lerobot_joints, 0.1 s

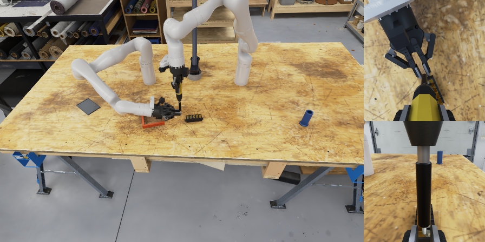R joints -41 88 -59 101 -11 40 121, 458 -83 76, -16 96 -25, 99 16 -1, 14. L joints 33 38 -23 65 14 80 50, 455 -61 257, 0 0 -100, -97 24 0, 31. Camera 1360 70 965, -68 -10 -73, -8 99 -5
{"right_j1.pos": -41.4, "right_j2.pos": 87.9, "right_j3.pos": -59.0, "right_j4.pos": 100.8, "right_j5.pos": -11.4, "right_j6.pos": 39.9, "right_j7.pos": 120.9, "right_grip.pos": 17, "left_j1.pos": 32.9, "left_j2.pos": 38.2, "left_j3.pos": -23.3, "left_j4.pos": 64.5, "left_j5.pos": 14.0, "left_j6.pos": 79.9, "left_j7.pos": 49.9, "left_grip.pos": 36}

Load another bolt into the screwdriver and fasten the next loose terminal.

{"right_j1.pos": -41.4, "right_j2.pos": 87.8, "right_j3.pos": -59.1, "right_j4.pos": 100.9, "right_j5.pos": -11.5, "right_j6.pos": 39.8, "right_j7.pos": 120.9, "right_grip.pos": 18, "left_j1.pos": 32.7, "left_j2.pos": 38.1, "left_j3.pos": -23.4, "left_j4.pos": 64.6, "left_j5.pos": 13.9, "left_j6.pos": 79.9, "left_j7.pos": 50.0, "left_grip.pos": 24}
